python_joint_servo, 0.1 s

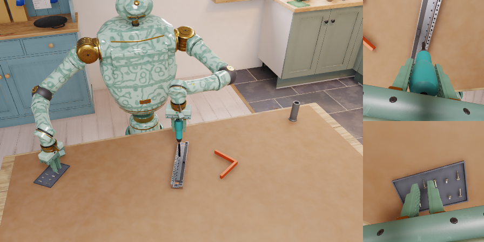R joints 6 55 -7 97 88 -106 -9, 378 -468 44, 0 0 -100, 79 -61 0, 15. L joints 77 30 -76 106 117 -121 94, 442 106 198, 0 0 -100, -35 -94 0, 37. Torso joints 344. Base. Camera 1577 -175 1108, -78 20 -60, 26 97 -1
right.servo_j([0.113, 0.951, -0.127, 1.687, 1.529, -1.856, -0.154])
right.gripper.move(0.015)
left.servo_j([1.343, 0.522, -1.333, 1.847, 2.034, -2.109, 1.644])
left.gripper.move(0.037)
torso.move(0.344)
base.move(0.000, 0.000, 0.000)

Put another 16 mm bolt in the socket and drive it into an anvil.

right.servo_j([0.110, 0.949, -0.127, 1.685, 1.525, -1.852, -0.158])
right.gripper.move(0.012)
left.servo_j([1.342, 0.523, -1.334, 1.849, 2.033, -2.108, 1.644])
left.gripper.move(0.027)
